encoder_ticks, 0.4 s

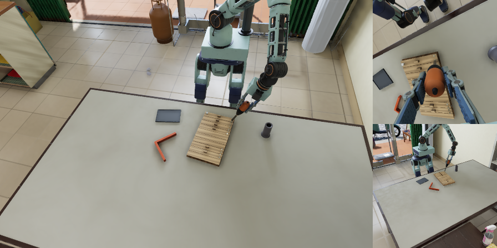R joints -57 43 -30 104 5 51 36, 424 179 160, -5 -34 -94, 14 93 -35, 37. Torso joints 408. Base. Camera 1201 130 1025, -57 -20 -80, -23 97 -8
1402,2535,1710,3230,2108,2625,2459,37,408,0,0,2048

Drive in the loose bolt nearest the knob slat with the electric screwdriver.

1553,2419,1766,3347,2180,2499,2285,27,408,0,0,2048
